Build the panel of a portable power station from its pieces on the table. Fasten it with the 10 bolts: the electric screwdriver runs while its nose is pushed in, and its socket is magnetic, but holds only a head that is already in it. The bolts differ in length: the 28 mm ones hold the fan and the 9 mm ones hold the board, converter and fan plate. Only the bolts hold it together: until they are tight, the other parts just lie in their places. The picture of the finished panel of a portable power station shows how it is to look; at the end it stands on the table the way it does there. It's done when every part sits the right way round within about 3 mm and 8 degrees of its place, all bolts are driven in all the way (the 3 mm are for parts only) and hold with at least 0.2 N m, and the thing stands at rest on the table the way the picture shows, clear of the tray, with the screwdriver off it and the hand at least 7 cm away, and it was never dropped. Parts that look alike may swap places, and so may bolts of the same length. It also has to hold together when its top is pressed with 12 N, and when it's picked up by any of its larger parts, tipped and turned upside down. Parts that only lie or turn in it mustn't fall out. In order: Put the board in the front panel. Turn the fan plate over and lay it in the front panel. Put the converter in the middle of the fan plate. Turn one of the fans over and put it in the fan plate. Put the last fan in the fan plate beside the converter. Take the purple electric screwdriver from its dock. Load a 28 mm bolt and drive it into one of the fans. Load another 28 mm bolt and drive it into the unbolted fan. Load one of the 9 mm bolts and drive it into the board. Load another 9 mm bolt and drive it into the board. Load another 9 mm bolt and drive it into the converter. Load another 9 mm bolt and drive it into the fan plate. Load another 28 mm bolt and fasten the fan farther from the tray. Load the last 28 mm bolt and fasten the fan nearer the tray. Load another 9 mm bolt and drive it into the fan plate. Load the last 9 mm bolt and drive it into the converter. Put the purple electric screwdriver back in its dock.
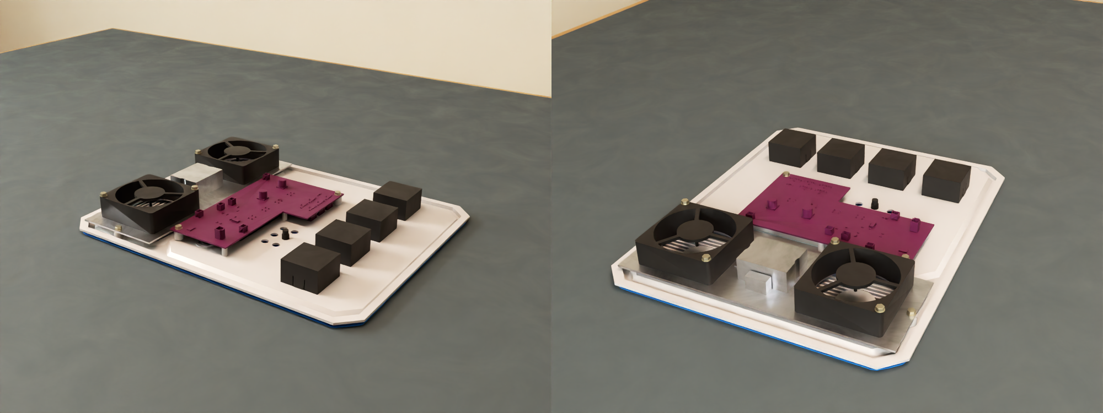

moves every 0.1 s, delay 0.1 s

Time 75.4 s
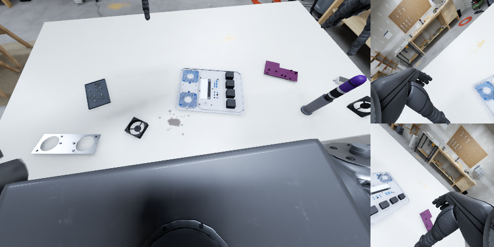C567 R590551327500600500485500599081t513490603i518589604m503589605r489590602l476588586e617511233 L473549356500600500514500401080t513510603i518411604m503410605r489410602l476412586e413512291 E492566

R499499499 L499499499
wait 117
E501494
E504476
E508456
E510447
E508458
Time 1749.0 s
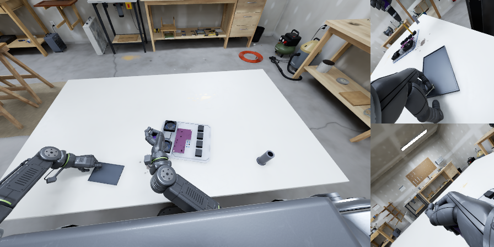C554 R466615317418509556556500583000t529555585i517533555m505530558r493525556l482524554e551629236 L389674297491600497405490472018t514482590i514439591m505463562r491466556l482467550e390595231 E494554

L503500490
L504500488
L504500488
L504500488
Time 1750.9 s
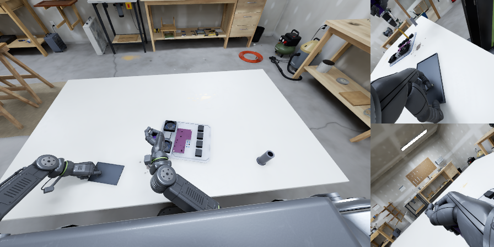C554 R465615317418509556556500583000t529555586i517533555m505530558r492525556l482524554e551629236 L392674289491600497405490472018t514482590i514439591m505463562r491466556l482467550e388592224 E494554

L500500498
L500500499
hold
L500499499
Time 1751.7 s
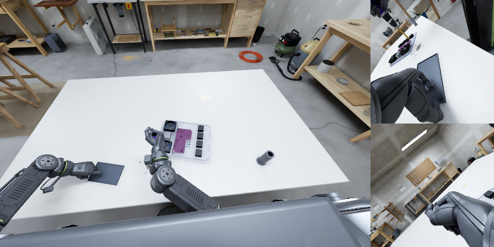C554 R461610320418509557557500582000t529555586i517533555m505530558r493525556l482524554e546624238 L387668292491600497404490473018t514482590i514439592m505463562r491466556l482467550e385590226 E494554

L506493512490499492500t501485495i503515493m500500497e499499530
L507496514488499491500t501486495
L507498513488499491500t501485494i502513494m500500497r500500498l501500498e505504537
Rr498510487 L507499511489499492500t501491497i501507498m500500497r500500498
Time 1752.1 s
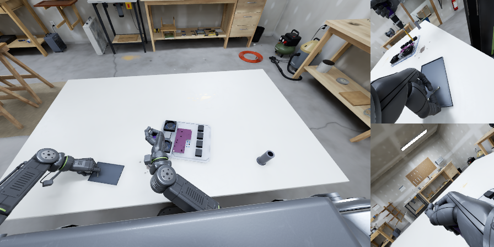C554 R461609320418509557557500582000t529555585i517533555m505530558r493525557l482524554e546624238 L389666295497599488404494473000t515469587i516452586m505463559r491466553l482467548e384590233 E494554

L506500509492499494500t501492498i501507499r500500498l500500498e505502528
L504501506494500495500t501492497i501508498m500500497r500500498l500500498
Lt500507504i499494505m500500505r500500504l500500503
Ri500506492
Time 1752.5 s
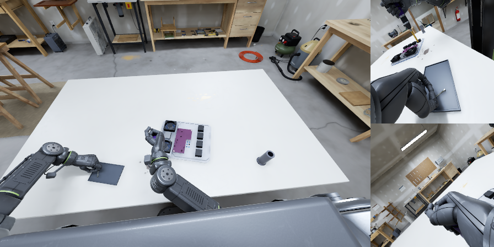C554 R461610320418509557557500582000t529555585i517533555m505530558r492525557l482524554e546624238 L391666298505597478404499472000t515464587i517455588m505463556r492466551l482467546e386591241 E494554

Rr499510487 Lt499508503r500499503
Lr500500502
Lm500500501l500500501
hold
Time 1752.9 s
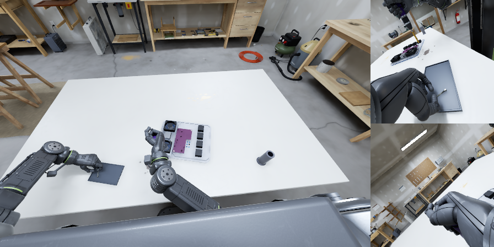C554 R461610320418509557557500582000t529555585i517533555m505530558r492525557l482524554e546624238 L391666298507597477404500473002t515472591i516449592m505463562r492466555l482467549e387591243 E494554

hold
hold
hold
hold
Rt499501499
hold
hold
hold
hold
hold
hold
Rr500510486
hold
hold
Rl500511485
Rl499511485
Rr499510487
hold
Rt500501500
hold
Rr498510487
hold
hold
hold
hold
hold
Rl499510485
Rt499501499
hold
hold
hold
hold
hold
Rr499510487
hold
hold
hold
hold
hold
hold
hold
Rt499501500
hold
Rl500511485
hold
Rl499511485
hold
hold
hold
Rr500510487
Ri499506492
Rt500501499
hold
hold
Rr499510487
hold
hold
Rt499501499
hold
Rr498510487
hold
hold
hold
hold
Rm500508487
hold
hold
hold
hold
Rr499510487
hold
hold
hold
hold
hold
hold
Rr500510487
hold
hold
hold
hold
Rt500501500
Ri500505492r499510487
hold
hold
hold
hold
Rr498510487
hold
hold
hold
Rm500508486
hold
hold
hold
hold
hold
Rt499501499r499510487
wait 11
Ri499506492
hold
hold
hold
hold
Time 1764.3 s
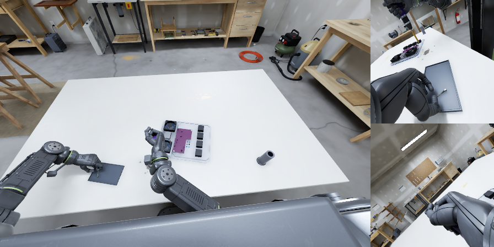C554 R461610320418509557557500582000t529555585i517533555m505530558r492525556l482524554e546624238 L391666298507597477404500473003t514472591i515449592m505464562r492466556l482467550e387591243 E494554

hold
hold
hold
hold
Rr500510487
hold
hold
hold
hold
Rr499510487
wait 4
Rr498510487
hold
hold
Ri500506492
Rl498510486 L502500497500499500500
L504504491e495495494
L506507487500498500500
L506508486e493493492
Rr499510487 L505507489
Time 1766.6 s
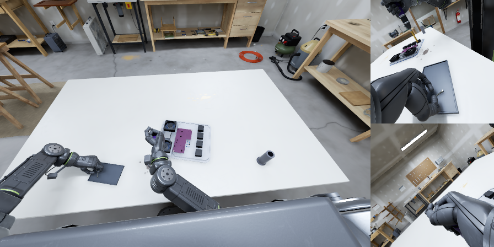C554 R466615317417509556556500583000t529555585i517533555m505530558r492525556l482524554e551629236 L396673292507597477404500471003t514472591i515449592m505464562r492466556l482467550e391595238 E494554

L503506493500499500500
Rl499511485 L503505496e499498502
L502505498
L501504498
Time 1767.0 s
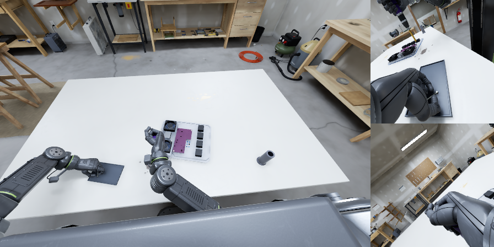C554 R461609320418509557557500582000t529555585i517533555m505530558r492525556l482524554e546624238 L392670294507597477404500471003t514472591i515449592m505464562r492466556l482467550e385589240 E494554

Rt500501499l499511485
hold
hold
Li499500500
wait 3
Rm499508487 Lt501500501
hold
Rl500511485
Rr500510487 Li500501500
Lt500499500
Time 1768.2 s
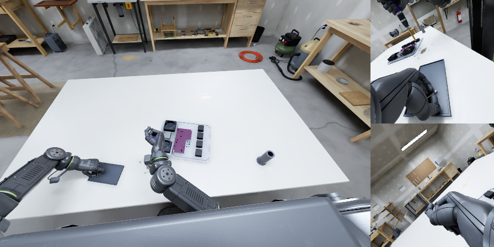C554 R466614317418509556556500583000t529555585i517533555m504530558r493525556l483524554e551629236 L397676290508597477405500469002t515472590i515449592m505464562r492466556l482467550e390594237 E494554

Rt499500500 Lt500497498i501504498m500500498r500500498l500500499
Lt500496498i501505498m500500497l500500498
Rr499510487 Lr500500497l501500498
Rl499511485 Lt500497499m500500497l501500498
L501500499t499503502i499498502m500500503r500500502l500500502
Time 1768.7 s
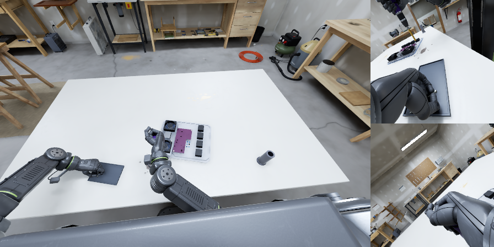C554 R461609320418509557557500582000t529555585i517533555m504530558r493525556l483524554e546624238 L392671294507597477404500471000t515468589i516454590m505464560r492466554l482467548e385589241 E494554

Rt500501500 Lt500502502i500499502r500500502l500500502
Lt500499500i500502500m500500502r500499501l500500501
L501501499t500497499i500503499m500500497r500500497l500500498
Rr498510487 Lm500500497
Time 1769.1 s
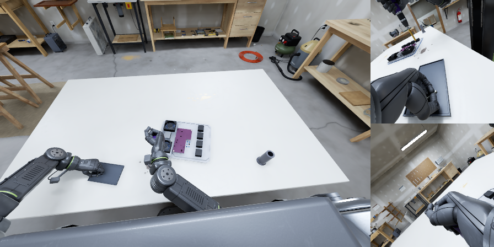C554 R466614317418509556556500583000t529555586i517533555m504530558r493525556l483524554e551629236 L397676290508597477405500469000t515469589i516454591m505464562r492466555l482467550e390594237 E494554

Lm500500497r500500498
Rl498510485 L501500499t500498500i500502500m500500497r500500498l501500498
Lr500500498
Rm500508486 Lm500500497r500500498l501499498
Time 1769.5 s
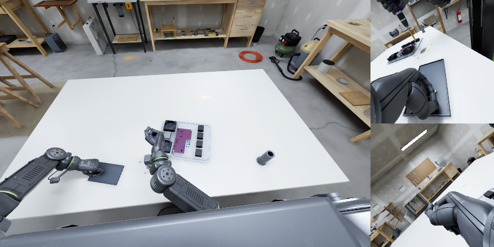C554 R465615317418509556556500583000t529555586i517533555m504530558r492525556l482524554e551629236 L397676290508597477405500469000t515467589i516455590m506464558r492466552l482467547e390594237 E494554

Lr500499498
Rt499501499 Li500502499m500499499l500499499
Rl499511485 Lm500499499
Rr499510487 Lr499499499l499499499
Le509514495
hold
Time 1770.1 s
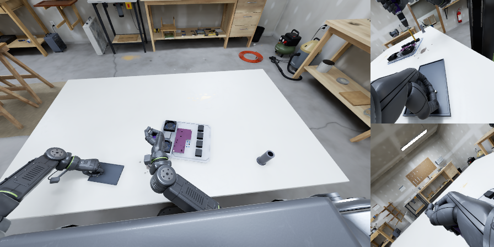C554 R465614317418509556556500583000t529555585i517533555m505530558r492525556l482524554e551629236 L397676290508597477405500469000t515467589i516456590m506463555r492465549l482466545e390594237 E494554

Rl500511485
Rt500501499
hold
hold
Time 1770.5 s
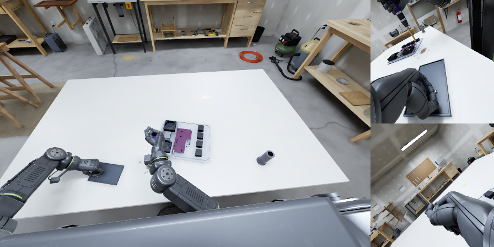C554 R466614317418509556556500583000t529555585i517533555m505530558r492525556l482524554e551629236 L397676290508597477405500470000t515467589i516456590m506463554r491465549l481465544e392598236 E494554

L501500499
hold
Rl499511485
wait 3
Rr500510487
hold
hold
Rt499501500 Lt500498499
Rr499510487
hold
Rl498510486
hold
hold
Rr498510487
hold
hold
Rl499511485
hold
hold
Ri499506492l499511485
hold
hold
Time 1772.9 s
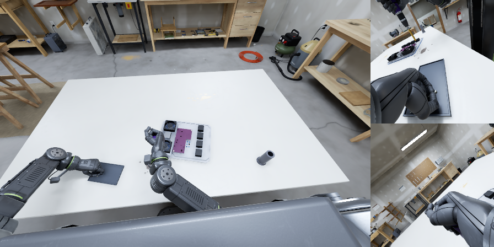C554 R466615317418509556556500583000t529555586i517533555m504530558r492525556l482524554e551629236 L397676290508597477405500469000t515467589i516456590m506463554r491465549l481465544e392598236 E494554

hold
Rr499510487 Lt500499500i500501500
Lt500501500i500499500
Rl500511485
Rt500501499 Lt500502500i500498500
Lt500502500
hold
Lt500502501i500498501
Li499498501
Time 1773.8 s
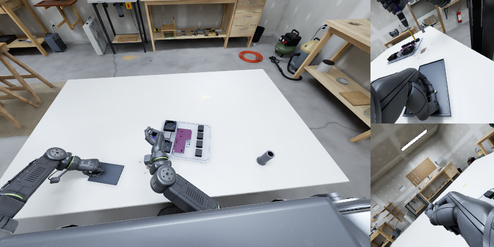C554 R466614317418509556556500583000t529555585i517533555m504530558r492525556l483524554e551629236 L397676290508597477405500469000t515469588i516454590m506463554r491465549l481465544e392598236 E494554

Lt500502501
Rr500510487l499511485
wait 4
Rr499510487 Li499498501
hold
hold
hold
Rl498510486
L501501499i499499501
Rr498510487 Lt499501502i499498502m500501508r500501507l501502506
Ri500506492 Lt500498501i500501501m500501507r500501506l501502505
Lt500496499i500503499m500500503r500500502l501501502
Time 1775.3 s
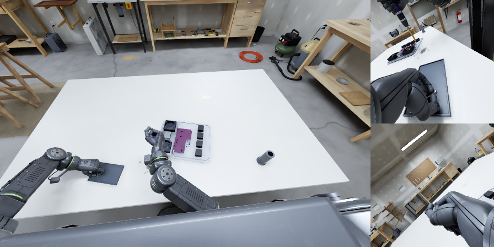C554 R466614317418509556556500583000t529555585i517533555m505530558r492525556l482524554e551629236 L397676290508597477405500469000t515470589i516453590m506464558r491466552l482466547e392598236 E494554

Lt500496499m500500497r500500498l500500498
Rl499511485 Lm500500497
L501501499i500501500m500500497r500500498l500500498
Rt499501500l500511485 Lm500500498r500500498l500499498
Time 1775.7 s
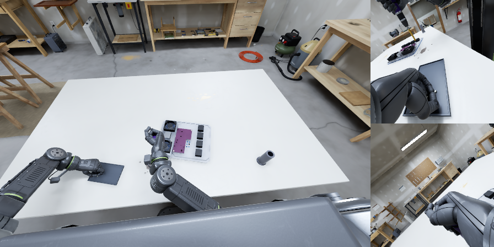C554 R465614317418509556556500583000t529555585i517533555m505530558r492525556l482524554e551629236 L397676290507597477405500469000t515467588i516455590m506464557r491466551l482467546e392598236 E494554

Rr499510487 Lm500500498r500500498
Lm500499498r500499498
Rt499501499 Ll500499499
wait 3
Le507508498
hold
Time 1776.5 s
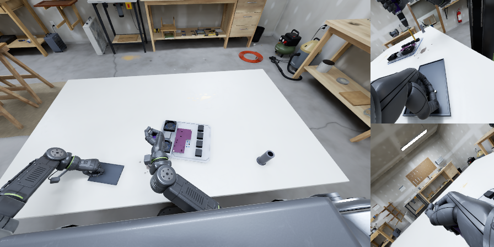C554 R465615317418509556556500583000t529555585i517533555m505530558r492525556l482524554e551629237 L397676290507597477405500469000t515467588i516455590m506462555r491465549l482465544e392598236 E494554

hold
hold
Rl499510485
hold
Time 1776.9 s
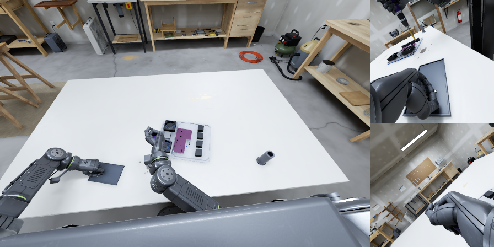C554 R465615317418509556556500583000t529555585i517533555m505530558r492525556l482524554e551629237 L397676290507597477405500469000t515467588i516455590m506462555r491465549l482465544e393600236 E494554

hold
Rr500510487
hold
hold
hold
Rr499510487
hold
hold
Rt500501500
hold
Rr498510487
hold
hold
hold
hold
Rt499501499
hold
hold
Rl499511486
Rt500501499m500508487r499510487
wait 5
R500499498500500499500t499501499
R496500493502497498500 L501500499
R491500485505494496500 L501499499
R486501476509490494500 L501497499e496495500
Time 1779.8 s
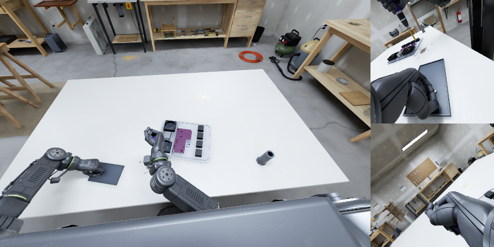C554 R465615316417509555555499583000t529555585i517533555m505530558r492525556l482524554e551629236 L397676290507597477405500469000t515467588i516455590m506462555r491465549l482465544e394600236 E494554

R482502469512486492500 L501495499i500502500
R481503464514484491500 L501492499t500498500e492490499
R480505460515482491500 L501489499
R482507458516482491500t500501500 L503485499t500497499i500503499r500499499e489485497
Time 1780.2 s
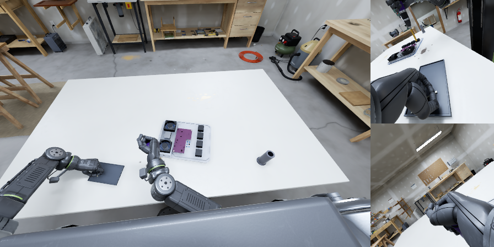C554 R455610310412509546544484588000t529555585i517533555m505530558r492525556l482524554e549625239 L392670294507597477404500471000t515467589i516455591m506463555r491465549l482465544e387593239 E494554

R483508458516482490500 L506482500m500500499l500500499e488482497
R484510458516482490500 L516484502500498499500e489482498
R486512459516481490500l499510485 L527488504499497499500t501497499i501503498r500500499
R488514459516481490500 L540493508498495498500
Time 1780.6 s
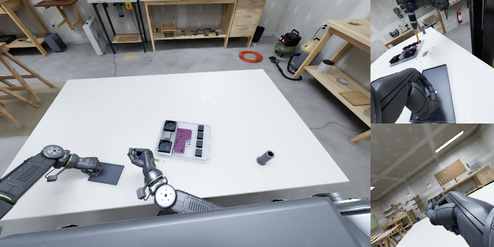C554 R449613297406512531525466591000t529555585i517533555m505530558r492525556l482524554e555625241 L395665295507597477405500470000t515467589i516455591m506463554r491464548l481465544e384588238 E494554

R490516459516481490500r500510487 L550496511498494498500
R492517460516482490500 L558498513497493498500
R493519460516482490500 L564499514497492498500
R496520461516482490500 L568500514497492498500
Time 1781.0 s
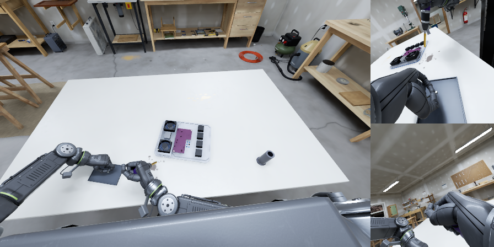C554 R450623281403518513503449586000t529555586i517533555m505530558r493525556l482524554e565629243 L414670294510596475407500463000t515466589i516455591m506463554r491464548l481465543e389593234 E494554

R497520462515481490500r499510487 L569500514497492498500
R500522464516481490500 L566502513498492498500
R501522466516481490500t499500500 L560504512498492499500
R504524467516482490500 L546510509499494499500
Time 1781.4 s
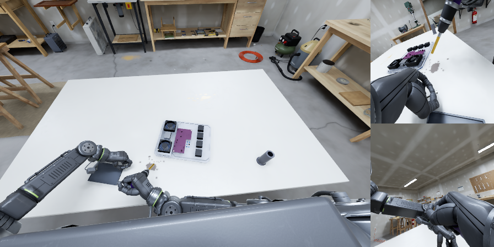C554 R448630269404527499481437575000t529555585i517533555m505530558r493525556l482524554e568628248 L434670299514595472410500455000t515466589i516455591m506463554r491464548l481465543e393599236 E494554

R505524468516482490500r498510487 L532514507499496499500
R507525470516482489500l499511485 L519515503
R508525471517482489500t499501499i499506493 L510513502
R510525473517481490500 L505511500
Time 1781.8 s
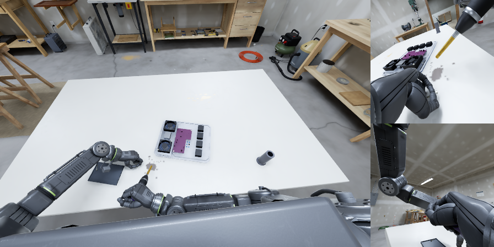C554 R450638259408537486462429559000t529554586i517533555m505530558r492525556l482524554e571627256 L444674301516594472412501452000t515466589i516455591m506463554r491464548l481465543e397604239 E494554

R512526475517481490500 L502509500
R513526478516481490500
R514527480516482490500m500508486
R515526482516482490500
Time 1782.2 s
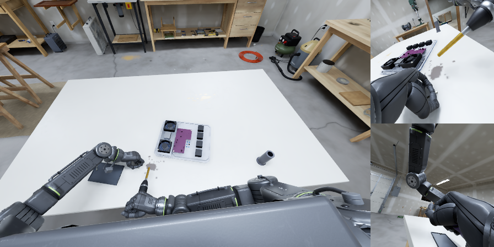C554 R453646251416549477445425537000t529555585i517533555m505530558r492525556l482524554e573624264 L445677301517594472413501451000t515466589i516455591m506463554r491464548l481465543e399606240 E494554

R517526484516482490500
R518526486517482490500 Li500503499
R519525489517481490500
R520525491517481490500
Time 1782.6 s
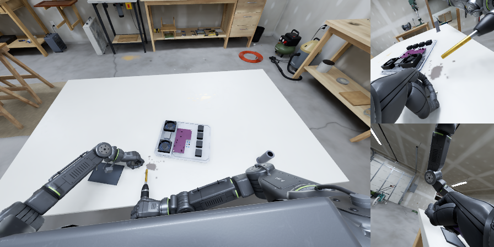C554 R458655245426561471433427514000t529555585i517533555m505530558r492525556l482524554e572620273 L445677302517595472413501451000t516467589i516455590m506463554r491464548l481465543e399606240 E494554

R519524494516482490500t500501500l500511485
R514528498515483490500r499510487 Lt500496499
R505531503514484491500
R494532508511488493500
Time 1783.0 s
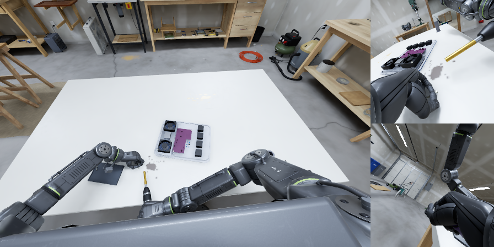C554 R463664243438573470426433489000t529555586i517533555m505530558r492525556l483524554e569615283 L445677302517595472413501451000t516467589i516455591m506463554r491464548l481465543e399606240 E494554

R485529512
R483523513
R486516512t500501499l499511485
R491510510
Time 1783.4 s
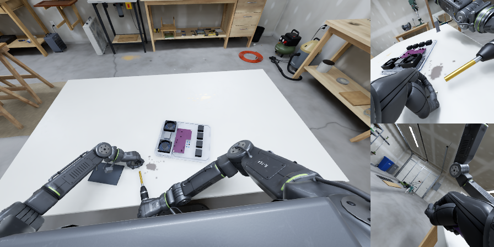C554 R460673247444577470425438479000t529555586i517533555m505530558r493525556l483524554e557611289 L445677302517595472413501451000t516466589i516455591m506463554r491464548l481465543e399606240 E494554

R495506508
R498503505
R499501503m499508487
R500500501502500500500
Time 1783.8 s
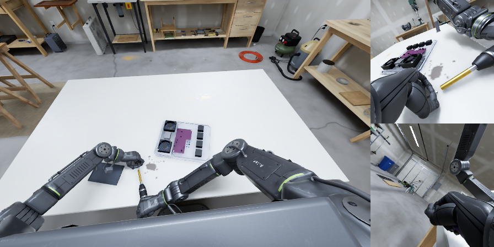C554 R458675249445578470425438478000t529555585i517533555m505530558r493525556l483524554e552610289 L445677302517595472413501451000t516466589i516455591m506463554r491464548l481465543e399606240 E494554

hold
hold
R501499500l498510486
Ri500505492
Rt499501499
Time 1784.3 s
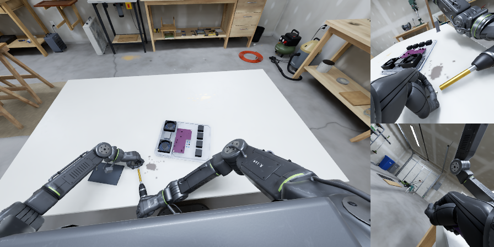C554 R458676249445578471425438478000t529555585i517533555m505530558r493525556l482524554e552610289 L445677302517595472413501451000t516466589i516455591m506463554r491464548l481465543e399606240 E494554

hold
Rl499511486
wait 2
Rl499511485
Li501504498
Lm500500499
L501502499
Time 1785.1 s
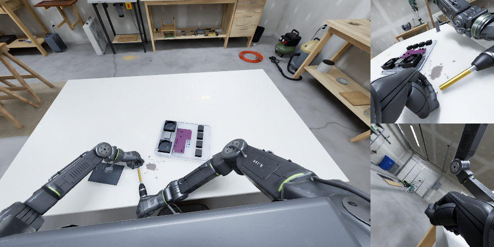C554 R458676249445578471425438478000t529555585i517533555m505530558r493525556l482524554e552610289 L445677302517595472413501451000t516466589i516455591m506463554r491464548l481465543e399606240 E494554

hold
hold
Lr500499499
Rt500501500
hold
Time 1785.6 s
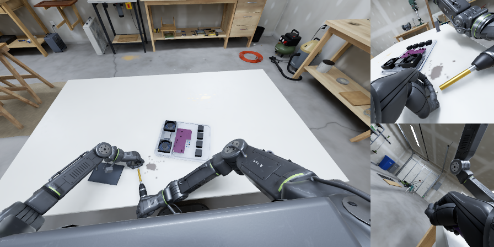C554 R458676250445578471425438478000t529555585i517533555m505530558r493525556l482524554e552610290 L445677302517595472413501451000t516466589i517455591m506463553r491463547l481465543e399606240 E494554

Rl500511485
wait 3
Le504505497
hold
Rl499510485
Rr500510487
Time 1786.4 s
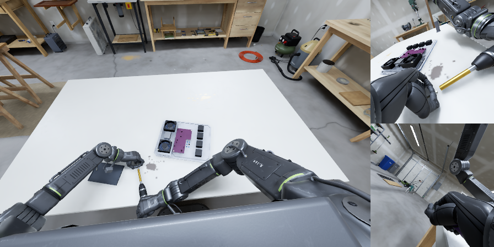C554 R458675249445578471425438478000t529555586i517533555m505530558r493525556l483524554e552610290 L445677302517595472413501451000t516466589i517456590m506463553r491463547l481465543e400606239 E494554

Ri501505492
Rt499501499
Rr499510487
hold
Ri500506493
Li500503499
hold
